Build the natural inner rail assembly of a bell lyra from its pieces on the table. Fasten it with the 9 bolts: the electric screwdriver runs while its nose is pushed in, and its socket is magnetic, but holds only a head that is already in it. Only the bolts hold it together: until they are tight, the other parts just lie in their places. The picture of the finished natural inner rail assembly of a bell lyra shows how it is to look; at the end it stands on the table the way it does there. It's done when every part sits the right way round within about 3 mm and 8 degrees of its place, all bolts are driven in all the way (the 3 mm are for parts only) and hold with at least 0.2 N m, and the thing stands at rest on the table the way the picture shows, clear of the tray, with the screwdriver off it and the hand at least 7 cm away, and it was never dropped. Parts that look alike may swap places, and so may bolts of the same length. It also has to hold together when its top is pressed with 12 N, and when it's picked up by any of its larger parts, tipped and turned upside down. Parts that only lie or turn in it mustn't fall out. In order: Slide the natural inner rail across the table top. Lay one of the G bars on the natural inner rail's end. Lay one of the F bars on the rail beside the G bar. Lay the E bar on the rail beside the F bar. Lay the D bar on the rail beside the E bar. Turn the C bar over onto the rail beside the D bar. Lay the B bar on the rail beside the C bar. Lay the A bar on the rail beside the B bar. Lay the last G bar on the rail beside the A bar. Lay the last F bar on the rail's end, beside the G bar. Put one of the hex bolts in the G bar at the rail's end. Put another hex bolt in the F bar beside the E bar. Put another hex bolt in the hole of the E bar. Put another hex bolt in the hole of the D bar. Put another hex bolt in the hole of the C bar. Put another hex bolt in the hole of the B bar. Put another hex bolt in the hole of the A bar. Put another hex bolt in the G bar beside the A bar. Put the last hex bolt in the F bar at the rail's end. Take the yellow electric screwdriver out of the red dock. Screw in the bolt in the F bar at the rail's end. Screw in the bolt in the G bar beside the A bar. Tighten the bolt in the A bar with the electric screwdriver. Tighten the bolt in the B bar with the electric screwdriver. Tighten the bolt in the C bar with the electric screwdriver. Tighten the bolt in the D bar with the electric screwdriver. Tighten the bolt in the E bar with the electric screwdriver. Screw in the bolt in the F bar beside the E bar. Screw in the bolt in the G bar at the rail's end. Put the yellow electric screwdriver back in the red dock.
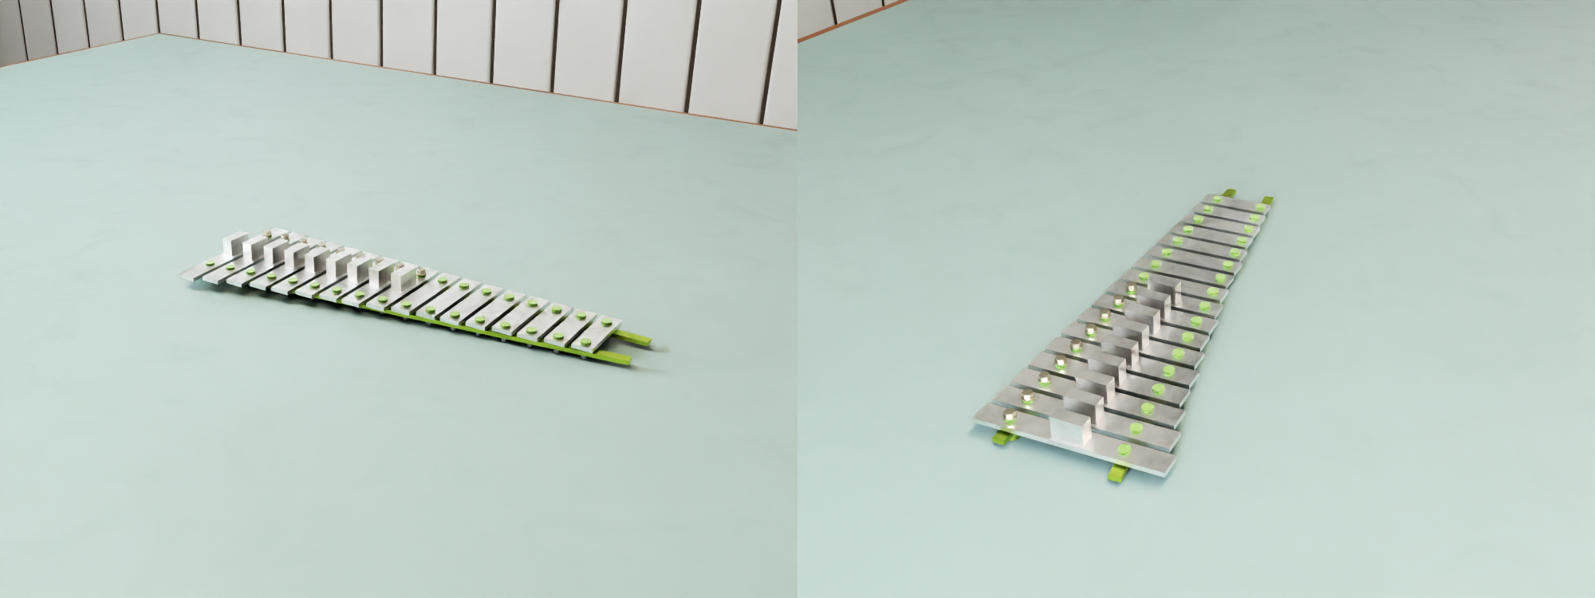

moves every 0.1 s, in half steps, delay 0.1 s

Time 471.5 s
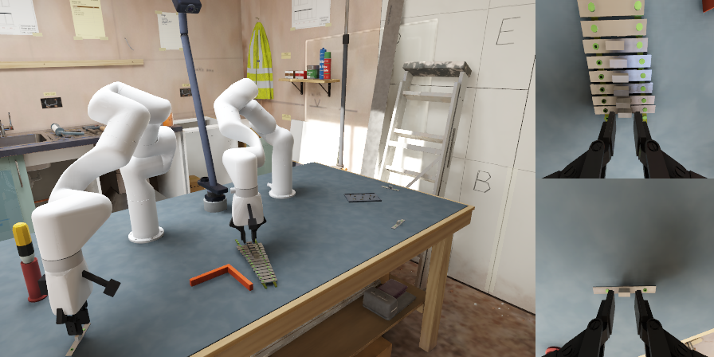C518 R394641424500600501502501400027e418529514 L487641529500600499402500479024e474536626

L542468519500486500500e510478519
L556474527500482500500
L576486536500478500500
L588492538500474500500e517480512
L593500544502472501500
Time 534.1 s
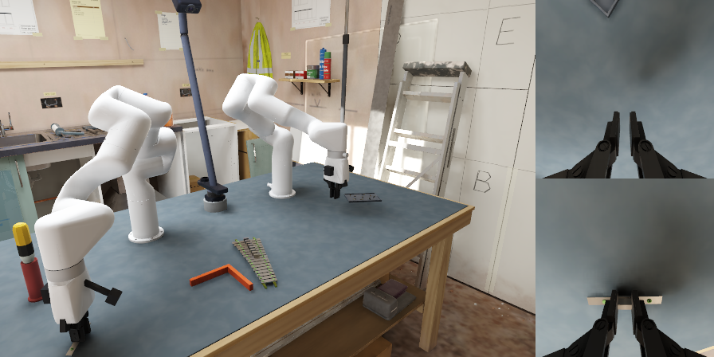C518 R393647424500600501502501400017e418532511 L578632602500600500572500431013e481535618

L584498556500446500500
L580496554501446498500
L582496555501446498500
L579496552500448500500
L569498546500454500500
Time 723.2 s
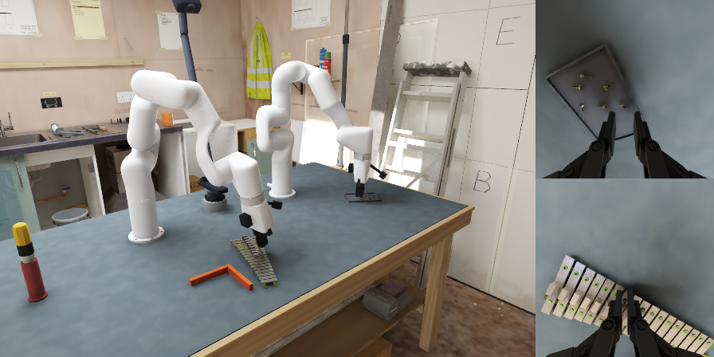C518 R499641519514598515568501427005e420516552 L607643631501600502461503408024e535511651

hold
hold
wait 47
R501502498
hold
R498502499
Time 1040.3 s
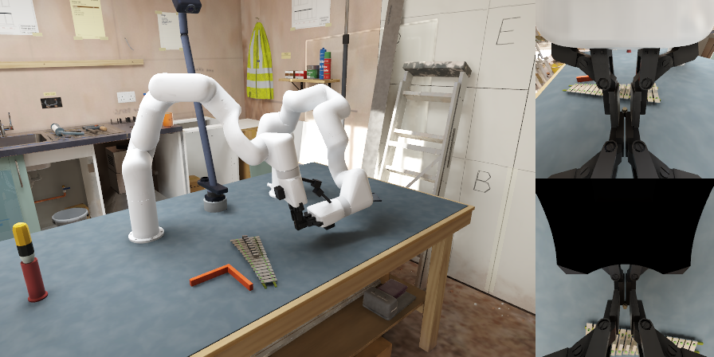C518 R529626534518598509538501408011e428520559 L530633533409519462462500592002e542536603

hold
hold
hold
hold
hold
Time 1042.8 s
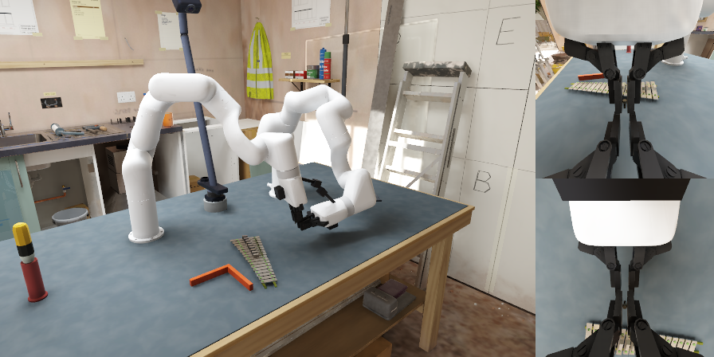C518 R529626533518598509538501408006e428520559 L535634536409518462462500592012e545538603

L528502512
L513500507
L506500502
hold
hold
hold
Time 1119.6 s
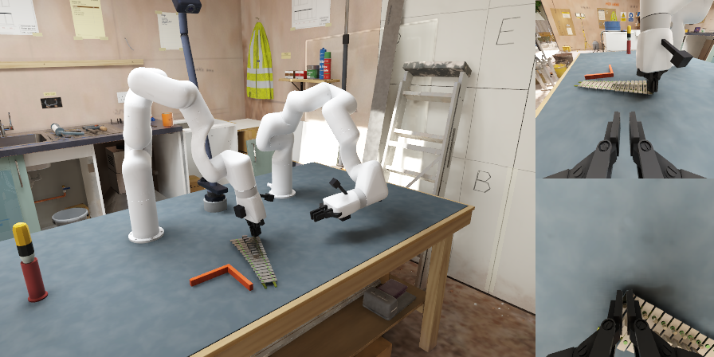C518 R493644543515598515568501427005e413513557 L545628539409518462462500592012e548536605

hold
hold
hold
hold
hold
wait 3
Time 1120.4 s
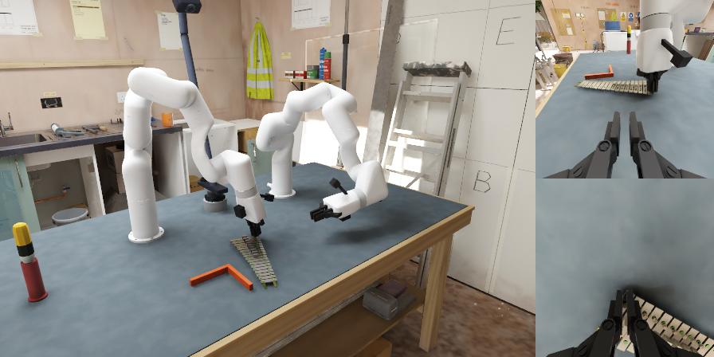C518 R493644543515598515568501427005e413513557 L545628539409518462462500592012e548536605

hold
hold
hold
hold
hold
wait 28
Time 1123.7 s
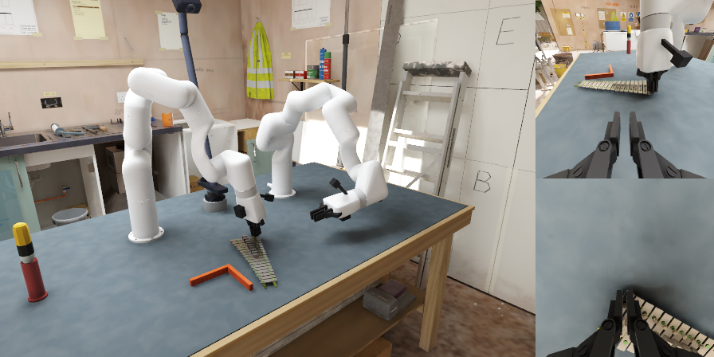C518 R493644543515598515568501427005e413513557 L545628539409518462462500592012e548536605

hold
hold
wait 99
R500500500500500500514
R500500500500500500504
hold
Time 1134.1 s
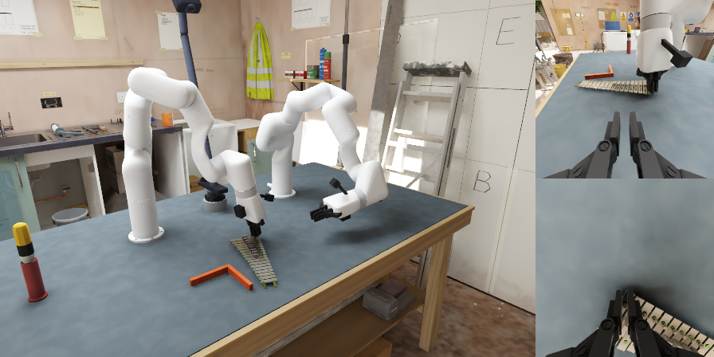C518 R493644543515598515568501427015e413513557 L545628539409518462462500592012e548536605

R500500500
hold
hold
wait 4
R500498500
R500494500
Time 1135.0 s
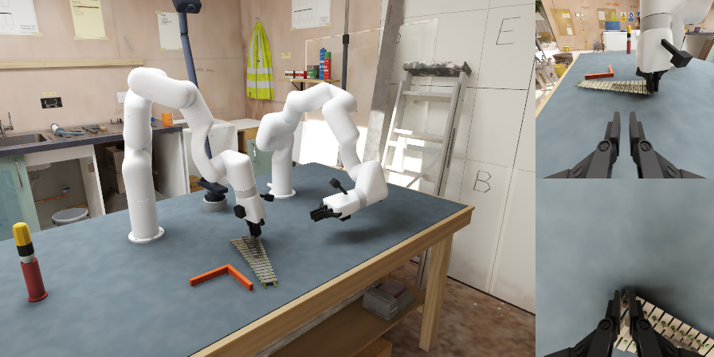C518 R493644543515598515568501427010e413513556 L545628539409518462462500592012e548536605

R500486500 L498494499501500496500
R498476499 L495484496501498490500
R493464495 L489470490500496481500
R482452491 L479456486502492471500
R468442482499502502540 L475438480504490459500
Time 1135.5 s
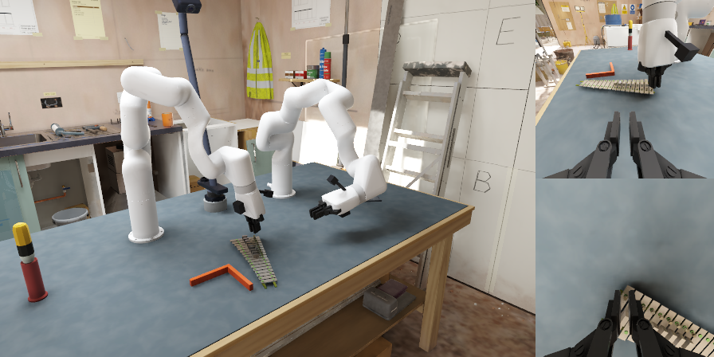C518 R491637543515598515568501427010e403511553 L543624538412528461460503592012e540527613

R453436477499504504500 L471424479506488449500
R444432472501506504500 L466414477506486443500
R434432466501506504500e380512478 L466410477505484438500
R426430463499506504500 L465410473505484438500
R427430461499506504500 L467414467503484439500
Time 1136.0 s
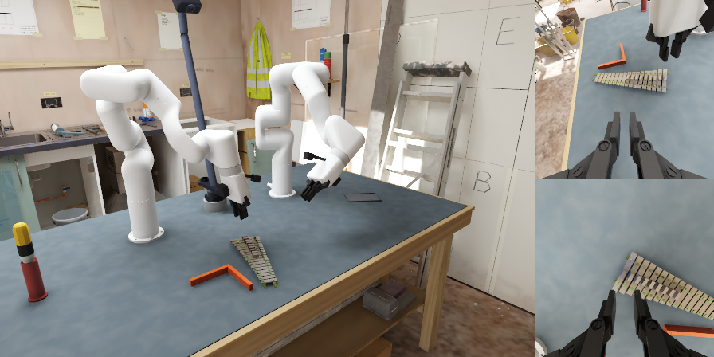C518 R476619535514598514564501424033e372513547 L535602532442567453455521587012e526511647

R428432464500506506500 L466428458501484443500
R430432464500506506500 L460444445500486447500
R428430464500506506500e422542523 L455468435501486449500
R427430466500506506500 L454488422500488453500
R428430464500506506500 L452506415498488457500
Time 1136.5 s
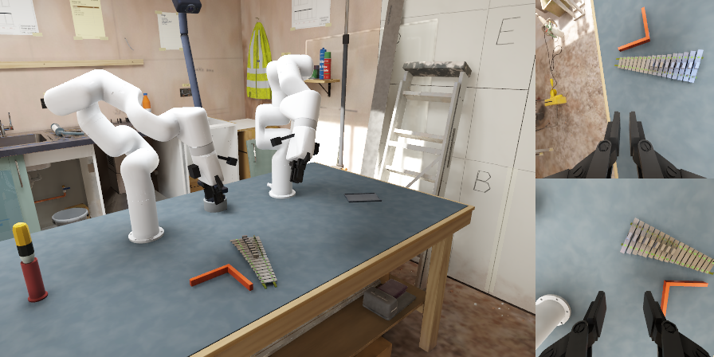C518 R456600525512599512559502420050e347524554 L525587518488586450459542581012e522510647

R429430462500504506500e457534525 L451514410498488459500
R429430462499504504500 L453518411499490461500
R429430462501506504500 L451516410499490461500
R429428462500506506500e486516521 L452516408498488459500e450546401
R430430464500506506500 L451516410497488461500
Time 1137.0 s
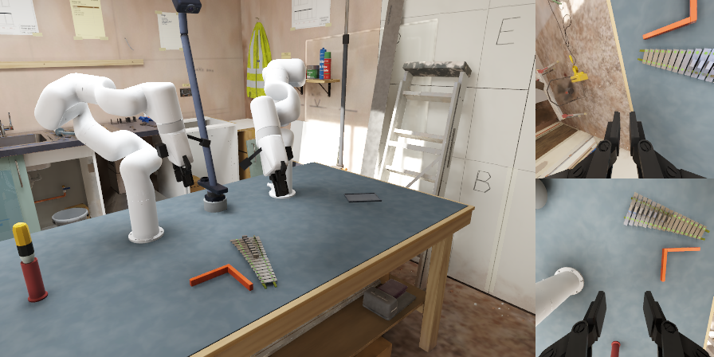C518 R437581515510599510555503416050e337533561 L512590493525583449470556577012e515519622

R428434464501506504500 L452520426495484466500
R425442465501504504500e496508511 L458524451490478473500
R421454459499506504500 L459530477482468485500
R422474457498506506500e493510513 L466538507473460497500
R421496459498506506500 L473542535465454509500
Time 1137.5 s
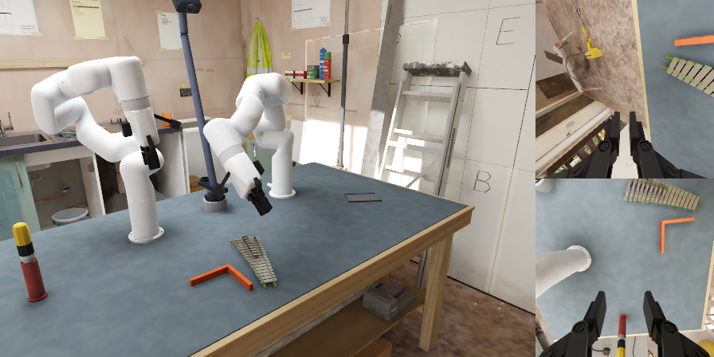C518 R416567504508599508549503413050e335536566 L500597480553569451467570563012e500532607

R416514457498508506500e489518517 L475550559457450519500
R414524456499508504500 L476552574451448523500
R412532456499508504500e488520517 L477548575449446524500
R410534455498506506500 L479550575448448526500
R412534454498506506500e491516514 L477552575449450524500
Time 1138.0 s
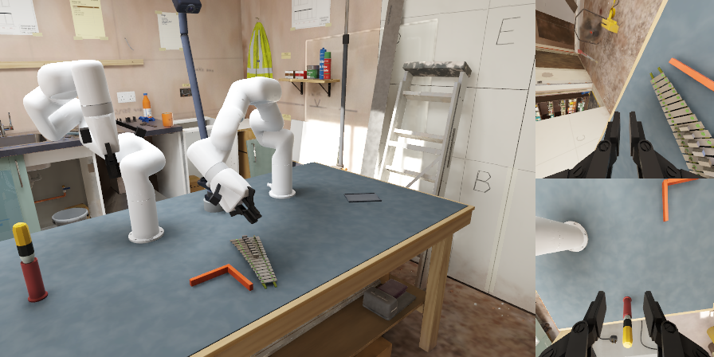C518 R392572492505600506542503410050e331542571 L493610497564560452434575507012e492529616

R411532453497508503500 L477552577446450525500
R410534455497508503500e492514510 L474552578446452525500
R411534453496508505500 L477550577444452525500
R411536453496508505500e494510500 L475552576443454524500
R414532454497508503500 L476552574443458522500
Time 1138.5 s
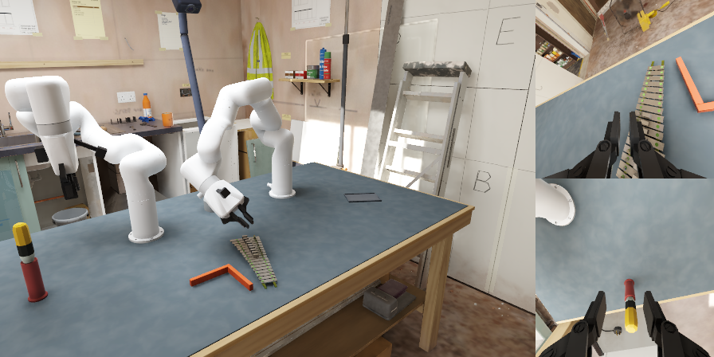C518 R367582479502600504536503407050e329545572 L487624518572552454431543442012e483530623

R412532454497508503500e493508491 L478550568444460520500e453522524
R424528458496506505500 L480546561451464519500
R432524463497506503500 L484542552459472515500
R447516470497504503500e495504490 L491532537469480510500
R466512482 L494522523483488507500
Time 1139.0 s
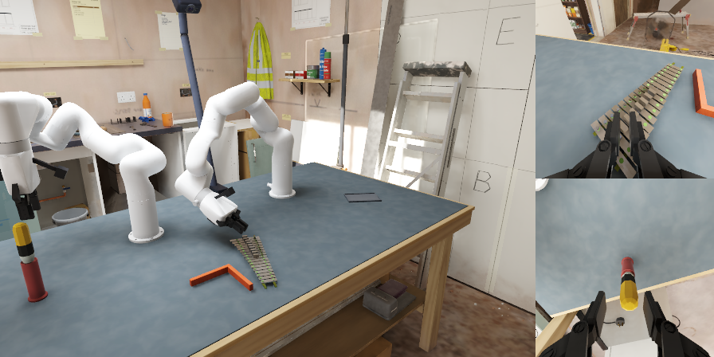C518 R346590468501600502529502404050e328547569 L481637535578543455451498413012e473536628

R483506489 L496510511492494506500
R491502495 L499504504
R499500497 L498502499500500500500
L498500499
hold
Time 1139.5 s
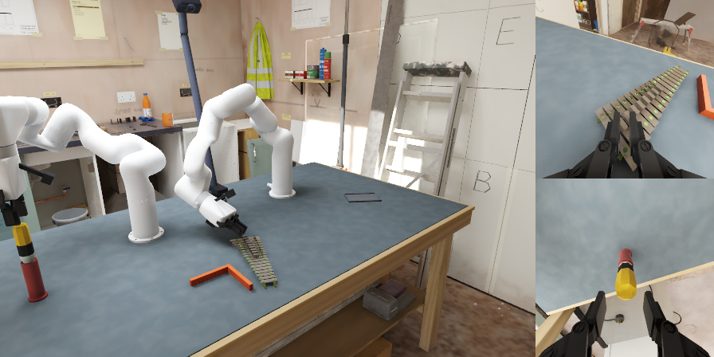C518 R342591466500600501529501404050e328547569 L481639537579543456455491411012e472536628

hold
R502500501500502500500
hold
hold
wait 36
R500502500500498500500
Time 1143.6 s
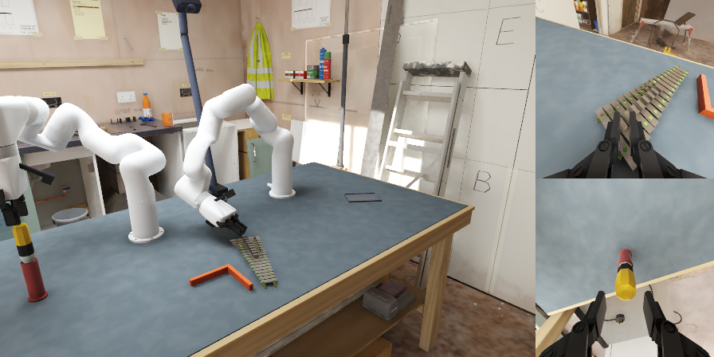C518 R343591466500600501528501404050e328547569 L481639537579543456455491411012e472536628

R500504500500496500500
R501510498500494500500
R503518499498492499500
R502526501498490499500
R500534500500490500500e490518503
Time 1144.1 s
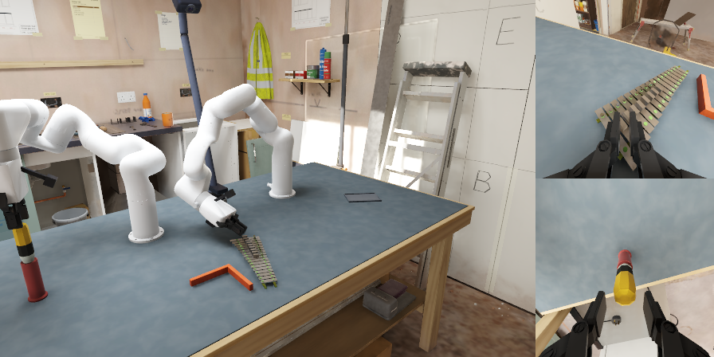C518 R343595466500600500534500406050e327549569 L481639537579543456455491411012e472536628

R503540499500492500500
R503542499
R500540500
R500536500e492516504
R498528499
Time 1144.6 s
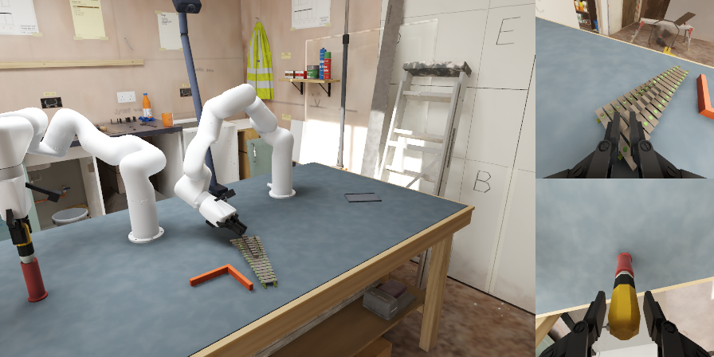C518 R343605466500600501538501407050e325553570 L481639537579543456455491411012e472536628

R500520500
R500510500
hold
hold
R500500500500500500480
hold
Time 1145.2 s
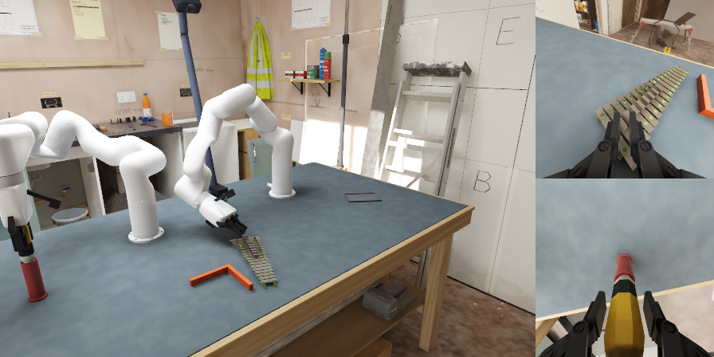C518 R343609466500600501538501407050e324554570 L481639537579543456455491411012e472536628

hold
hold
hold
hold
hold
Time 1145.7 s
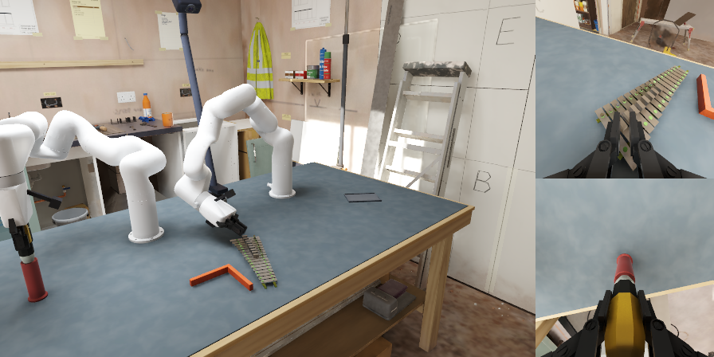C518 R343609466500600501538501407033e324554570 L481639537579543456455491411012e472536628

R501498498500500500497
hold
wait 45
R500500500498498499490
R500500500498498499490
R500500500498500499490
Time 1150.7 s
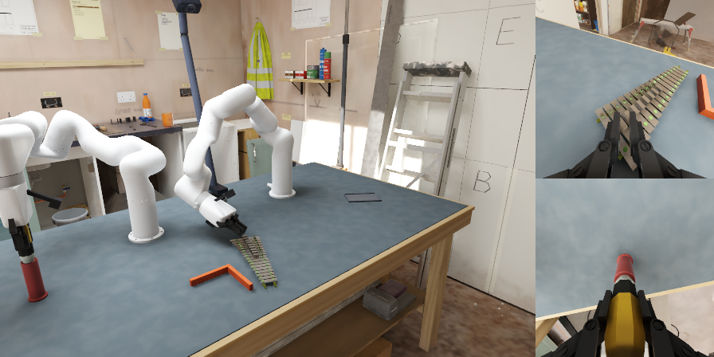C518 R343609466500600501538501408033e324554570 L481639537579543456455491411012e472536628

hold
hold
R501498498
hold
R500492500
R501486498
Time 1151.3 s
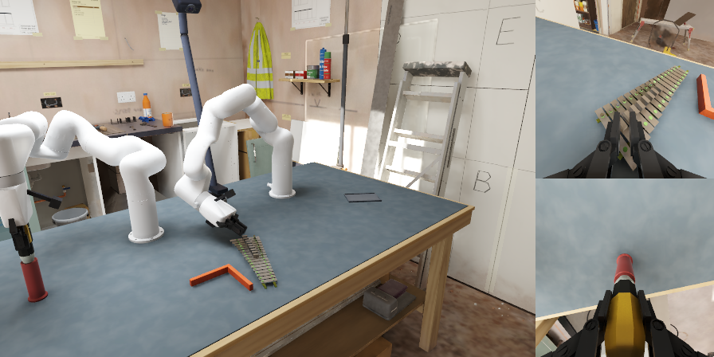C518 R343608466500600500538500408032e324554570 L481639537579543456455491411012e472536628

R501478498
R500468500
R500454500e504490495
R497442501
R500432500
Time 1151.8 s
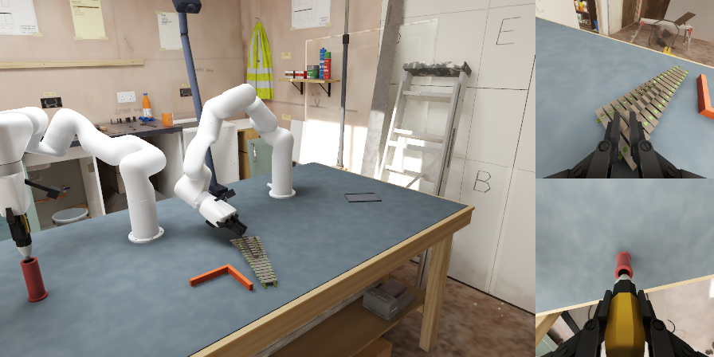C518 R343598466500600500538500408032e326551570 L481639537579543456455491411012e472536628

R501422498e511474487
R504420499502498501500
R510424501502496501500
R528434504499488502500e510480484
R546452508499482502500
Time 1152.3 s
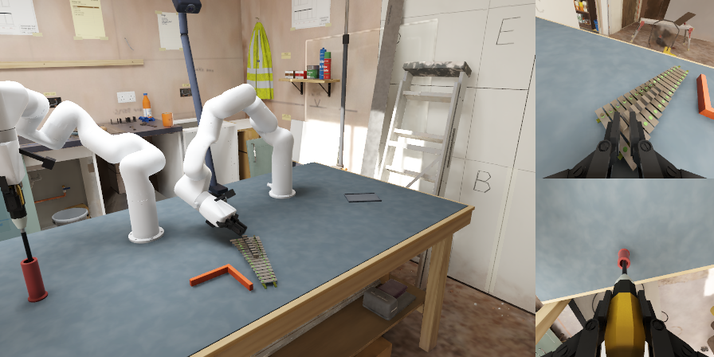C518 R346578466500600500542500409032e329544566 L481639537579543456455491411012e472536628

R564476510502474501500
R583494513500466500500e497502484
R596506515500460500500
R596510515500460500500e493508478
R603512516501458498500
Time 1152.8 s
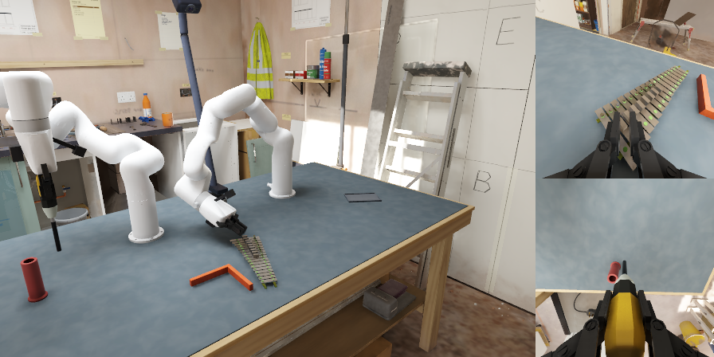C518 R369577470499600500569501428032e328544562 L480639537579543456455491411012e472536628

R602512517500458500500e496502464
R607510517500458500500
R602512517500460500500e504494455
R602510517501458498500
R600512517500458500500e511490445
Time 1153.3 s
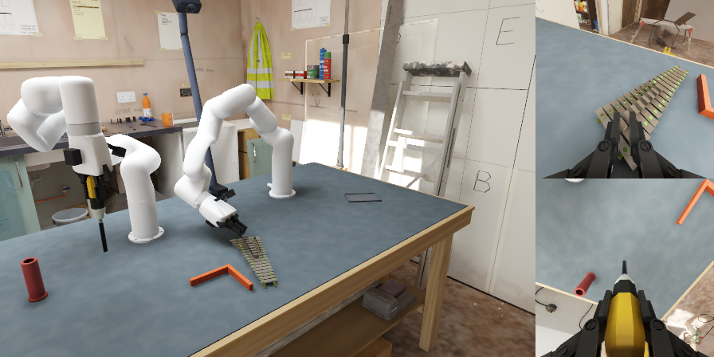C518 R398580475499600500592501461032e329543550 L480639537579543456455491411012e472536628

R601510515500460500500
R600512517500458500500e525484441
R599510521501458498500
R594512529501460498500e530488447
R590510541500458500500
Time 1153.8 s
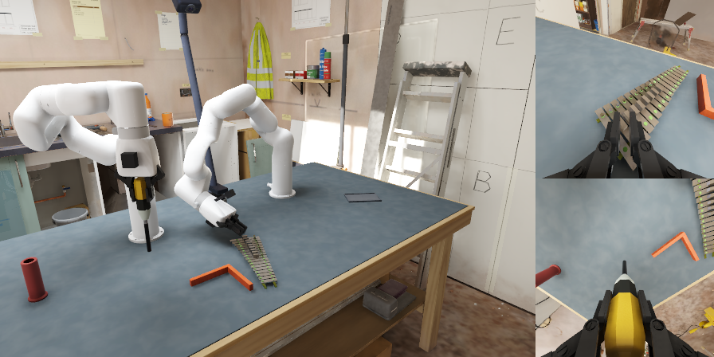C518 R425584481499600500600501501032e336538534 L480639537579543456455491411012e472536628

R582512551500458500500e528492457
R578512560499460497500
R576512567501460498500e529494461
R574508571500458500500
R572510572500458500500e543486462
